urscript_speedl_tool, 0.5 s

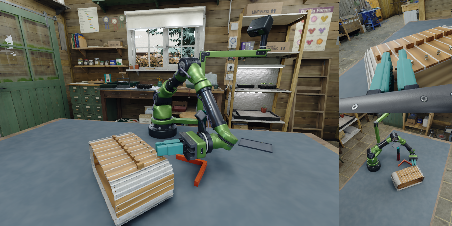R -26 218 409, -96 1 -28, -28 0 96, 12. Camera 366, 0 26 97, 100 0 0

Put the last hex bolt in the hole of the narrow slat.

speedl(in_tool([0.007, 0.032, -0.132, 0.10, -0.52, -0.02]), a=5)
rq_move(222)
